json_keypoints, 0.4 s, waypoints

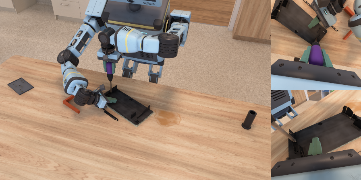R 441 -17 33, -65 55 -52, 65 76 1, 0. L 373 -62 186, 0 0 -100, 0 -100 0, 34. Base. Camera 1341 382 942, -73 -22 -65, -30 95 1
{"right": {"points": [518.6, -83.4, 95.6, 434.3, -24.9, 32.6, 447.2, -9.6, 32.7]}, "left": {"points": [372.7, -62.2, 305.8, 373.1, -89.0, 185.7, 373.1, -34.7, 185.8]}, "base": [0.0, 0.0, 0.000]}

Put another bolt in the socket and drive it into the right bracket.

{"right": {"points": [518.5, -83.4, 95.6, 434.2, -24.9, 32.6, 447.1, -9.6, 32.7]}, "left": {"points": [371.2, -62.7, 303.0, 371.5, -84.9, 182.9, 371.6, -39.6, 183.1]}}
